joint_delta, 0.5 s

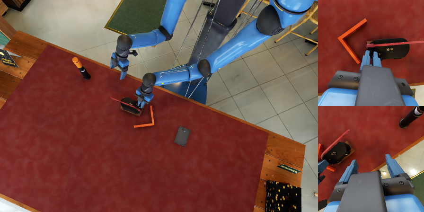R joints 13 4 117 1 -100 -1, 506 -314 179, 36 -8 -93, -20 -98 0, 84. L joints -38 25 73 -14 -81 39, 563 -92 97, 38 1 -93, 1 -100 -1, 11. Torso joints 707. Base. Camera 820 144 1154, -29 -13 -95, -59 80 7

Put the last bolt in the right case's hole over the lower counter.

L489490598499412489519 B500500500
